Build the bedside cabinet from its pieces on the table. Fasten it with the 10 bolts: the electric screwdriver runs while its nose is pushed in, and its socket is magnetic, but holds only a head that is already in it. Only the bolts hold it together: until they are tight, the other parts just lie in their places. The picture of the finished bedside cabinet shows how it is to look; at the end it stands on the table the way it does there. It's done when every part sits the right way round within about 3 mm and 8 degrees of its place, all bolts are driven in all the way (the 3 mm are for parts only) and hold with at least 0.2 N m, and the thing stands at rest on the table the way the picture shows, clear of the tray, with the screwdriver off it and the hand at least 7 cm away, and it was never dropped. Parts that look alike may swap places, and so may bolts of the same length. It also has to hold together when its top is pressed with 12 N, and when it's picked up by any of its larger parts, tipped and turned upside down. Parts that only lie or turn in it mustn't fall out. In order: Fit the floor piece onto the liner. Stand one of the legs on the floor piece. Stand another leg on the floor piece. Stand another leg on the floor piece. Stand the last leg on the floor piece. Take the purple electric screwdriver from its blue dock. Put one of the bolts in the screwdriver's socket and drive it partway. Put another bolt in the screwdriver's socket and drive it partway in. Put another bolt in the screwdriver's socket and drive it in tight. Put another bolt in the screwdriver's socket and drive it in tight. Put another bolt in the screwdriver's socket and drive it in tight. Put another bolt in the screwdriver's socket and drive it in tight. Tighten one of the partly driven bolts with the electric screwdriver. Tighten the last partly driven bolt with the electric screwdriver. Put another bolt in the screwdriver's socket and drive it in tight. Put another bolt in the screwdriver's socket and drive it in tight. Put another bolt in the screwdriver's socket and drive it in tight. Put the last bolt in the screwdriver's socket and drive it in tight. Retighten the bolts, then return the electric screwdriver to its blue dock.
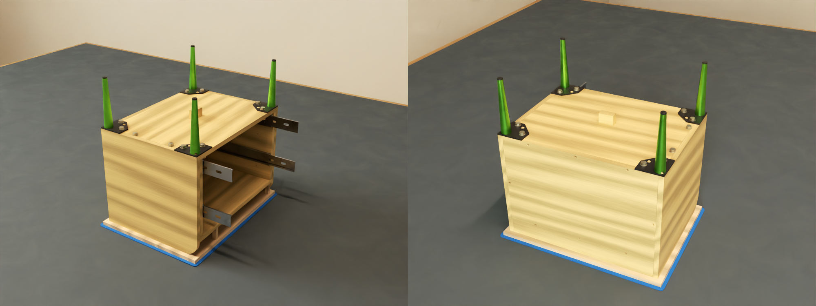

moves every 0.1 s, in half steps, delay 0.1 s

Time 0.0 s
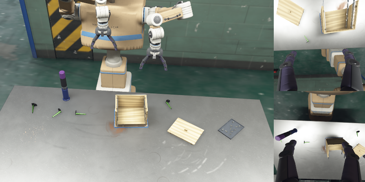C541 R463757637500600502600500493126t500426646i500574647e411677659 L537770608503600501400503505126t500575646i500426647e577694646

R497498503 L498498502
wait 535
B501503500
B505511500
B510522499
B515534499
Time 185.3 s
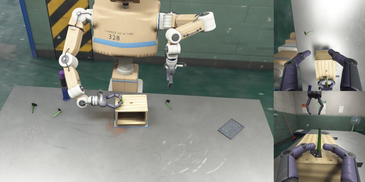C541 R494814584600499504504502400020t500481630i500518631e410773628 L563785595499600503504503400050t500534646i500467646e605697622

hold
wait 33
R498494504t500499500
R500476506
R500454506i500501500
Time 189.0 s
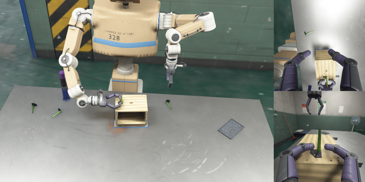C541 R494814584600499504504502400024t500479630i500520631e410773628 L563785595499600503504503400050t500534646i500467646e605697622

R494432504
R486420503
R478406501
R472398500
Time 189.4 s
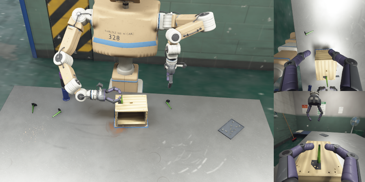C541 R493800584600499504504502400026t500479630i500521631e402773631 L563785595499600503504503400050t500534646i500467646e605697622

R446414503
R418436505500502498500
R396462506500512498500
R386474509500522498500e418496571
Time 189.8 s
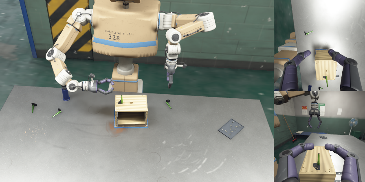C541 R481785584600499502502502400026t500479630i500521631e390770635 L563785595499600503504503400050t500534646i500467646e605697622

R380478509500536498500
R384480509500546498500
R388484509500552498500
R390486509500554498500
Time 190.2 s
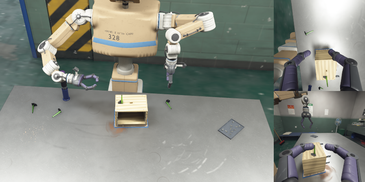C541 R457781584597500475475502403026t500479630i500521631e373771654 L563785595499600503504503400050t500534646i500467646e605697622

R394486508500562498500
R400486508498570498500
R412484509498574498500e487484617
R422484509498576498500 L502498502
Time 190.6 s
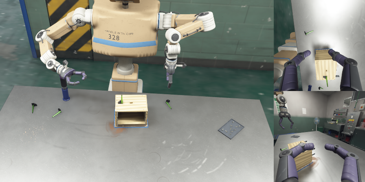C541 R435778584577500436436501423026t500479630i500521631e363768681 L563785595499600503504503400050t500534646i500467646e605698622

R436486508498570498500
R446490507500562498500
R464494504500540498500
R484498503500520498500
